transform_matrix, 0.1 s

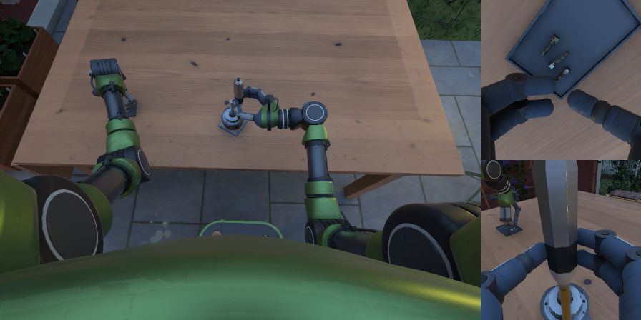R 543 18 203, 62 78 -12, 79 -62 4, 22, tips 0 -19 144, 12 20 146, -12 20 145. L 642 478 34, 0 -1 -100, 75 67 -1, 10, tips 0 14 129, 12 -13 131, -12 -13 131. Base. Camera 91 3 825, 36 1 -93, 3 -100 0
right matrix: 0.046 0.786 0.617 0.543 0.122 -0.617 0.777 0.018 0.991 0.040 -0.125 0.203; gripper: 0.022; thumb: 0.000 -0.019 0.144; index: 0.012 0.020 0.146; middle: -0.012 0.020 0.145
left matrix: -0.665 0.747 -0.001 0.642 0.747 0.665 -0.008 0.478 -0.006 -0.006 -1.000 0.034; gripper: 0.010; thumb: 0.000 0.014 0.129; index: 0.012 -0.013 0.131; middle: -0.012 -0.013 0.131
base: 0.000 0.000 0.000

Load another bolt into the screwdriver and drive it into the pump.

right matrix: 0.043 0.786 0.617 0.543 0.122 -0.617 0.778 0.018 0.992 0.042 -0.122 0.223; gripper: 0.007; thumb: 0.000 0.003 0.134; index: 0.012 -0.002 0.137; middle: -0.012 0.001 0.138
left matrix: -0.555 0.832 0.002 0.641 0.832 0.555 -0.009 0.485 -0.008 -0.003 -1.000 0.019; gripper: 0.011; thumb: 0.000 0.015 0.129
